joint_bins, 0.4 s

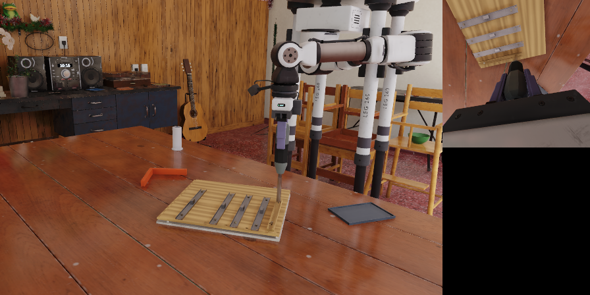R joints -72 97 91 116 -95 -87 23, 665 106 197, -1 1 -100, -92 -39 0, 34. Torso joints 679. Base. Camera 1497 557 439, -76 -60 -27, -62 78 2

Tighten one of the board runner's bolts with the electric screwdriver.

128 127 129 128 130 129 128 0 128 128 128 128
